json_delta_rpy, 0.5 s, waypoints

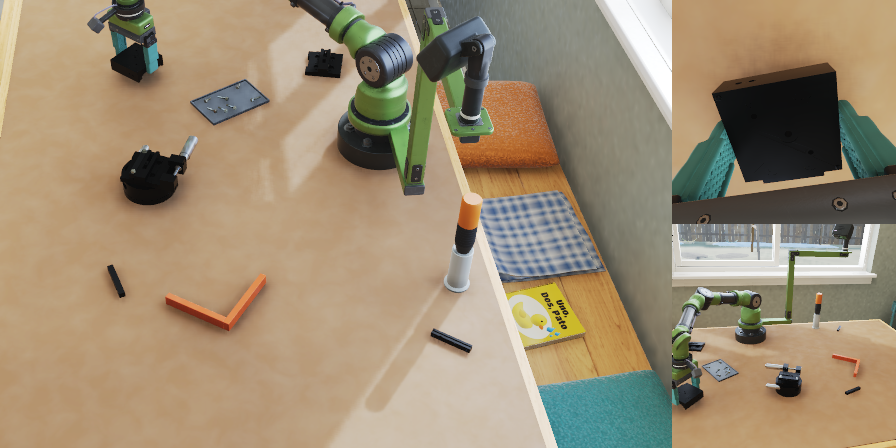R 504 -285 47, -2 -2 -100, 74 -68 0, 82. Camera 364 1585 1354, -13 -70 -70, -99 14 4

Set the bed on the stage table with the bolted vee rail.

{"arm": {"position": {"x": 5.6, "y": 109.7, "z": 68.0}, "rotation": {"roll": 1.0, "pitch": -1.0, "yaw": 31.3}, "grip": 0.76}}
